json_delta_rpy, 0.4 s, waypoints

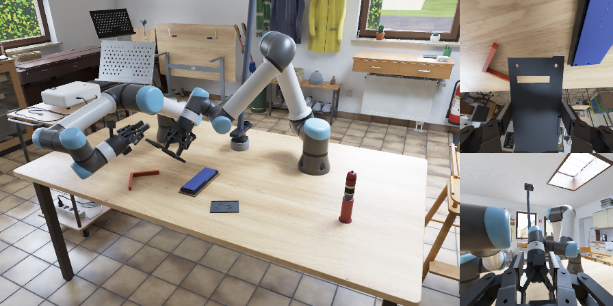R 564 -160 300, -89 32 34, 34 94 0, 40. L 446 -111 155, 64 -18 -75, 21 98 -6, 71. Camera 1565 768 819, -79 -42 -44, -46 89 -2

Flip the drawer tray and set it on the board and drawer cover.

{"right": {"position": {"x": -2.3, "y": 9.4, "z": -18.3}, "rotation": {"roll": 0.0, "pitch": 0.2, "yaw": -0.1}}, "left": {"position": {"x": -19.1, "y": 31.9, "z": -29.6}, "rotation": {"roll": 3.8, "pitch": 17.2, "yaw": 4.9}, "grip": 0.77}}
